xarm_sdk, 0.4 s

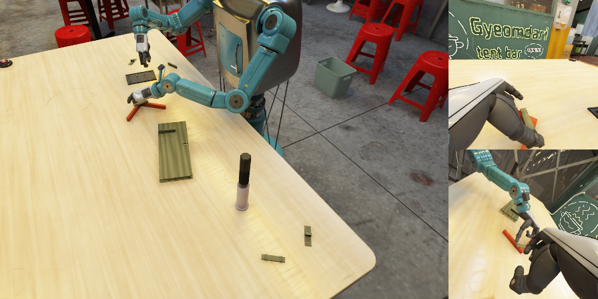R 471 -199 133, -4 6 -100, 49 87 3, 18, tips 17 24 107, 17 70 108, 6 44 74. L 568 -76 54, 3 -71 -71, -100 -4 0, 57, tips 16 2 125, 15 -96 126, 6 -43 74. Base. Camera 780 1070 833, -35 -61 -71, -87 49 1
right.set_servo_cartesian([470.6, -198.9, 132.8, 178.2, -3.9, 150.5])
right.set_gripper_position(157)
right.move_thumb(16.7, 24.1, 106.7)
right.move_index(17.0, 69.8, 107.9)
right.move_middle(6.4, 43.8, 74.3)
left.set_servo_cartesian([567.9, -75.7, 53.7, -179.8, -45.1, -88.0])
left.set_gripper_position(502)
left.move_thumb(15.5, 2.1, 124.7)
left.move_index(15.0, -95.7, 125.7)
left.move_middle(6.4, -43.4, 74.1)
base.move(0.0, 0.0, 0.0)

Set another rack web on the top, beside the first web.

right.move_index(17.4, 70.1, 107.9)
right.move_middle(6.4, 43.8, 74.4)
left.set_servo_cartesian([565.4, -76.5, 32.7, -179.9, -45.0, -87.4])
left.set_gripper_position(501)
left.move_thumb(15.6, 2.1, 124.7)
left.move_middle(6.4, -43.5, 73.8)
